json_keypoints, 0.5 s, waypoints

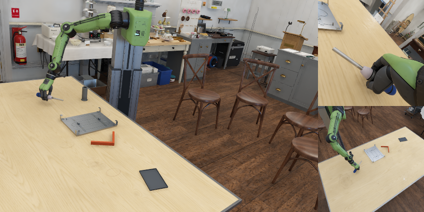R 148 -627 803, -8 2 -100, 75 -66 -8, 6, tips 16 37 122, 23 59 124, 7 58 123, -10 43 56. Base. Camera 2065 -723 1657, -82 41 -40, 38 91 15
{"arm": {"points": [158.2, -629.8, 922.1, 138.6, -618.5, 803.6, 158.1, -635.8, 801.6], "thumb": [15.7, 37.4, 122.2], "index": [22.7, 58.8, 123.6], "middle": [6.7, 58.3, 123.4], "ring": [-10.1, 43.5, 56.0]}, "base": [0.0, 0.0, 0.000]}

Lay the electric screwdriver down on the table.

{"arm": {"points": [162.0, -621.2, 898.7, 145.1, -619.3, 779.5, 159.2, -633.4, 779.0], "thumb": [17.3, 57.9, 113.8], "index": [21.6, 47.3, 119.7], "middle": [5.5, 49.2, 118.5], "ring": [-10.0, 43.3, 55.9]}}
